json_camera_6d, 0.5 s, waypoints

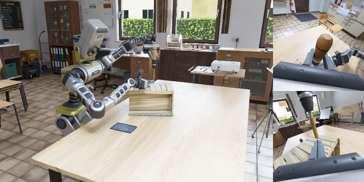R 111 -65 1615, 77 -8 63, 63 23 -74, 2. L 123 -226 1565, 21 73 -65, -97 7 -23, 30. Base. Camera 662, 0 -96 -29
{"right": {"position": [0.111, -0.065, 1.615], "rotation": [0.086, -0.970, -0.226, 0.633, 0.228, -0.740], "gripper": 0.002}, "left": {"position": [0.123, -0.226, 1.565], "rotation": [0.121, -0.676, -0.727, -0.970, 0.073, -0.230], "gripper": 0.030}, "base": [0.000, 0.000, 0.000]}

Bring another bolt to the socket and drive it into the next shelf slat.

{"right": {"position": [0.111, -0.065, 1.615], "rotation": [0.085, -0.970, -0.226, 0.633, 0.228, -0.740], "gripper": 0.000}, "left": {"position": [0.121, -0.218, 1.565], "rotation": [0.122, -0.668, -0.734, -0.972, 0.069, -0.225], "gripper": 0.000}, "base": [0.000, 0.000, 0.000]}
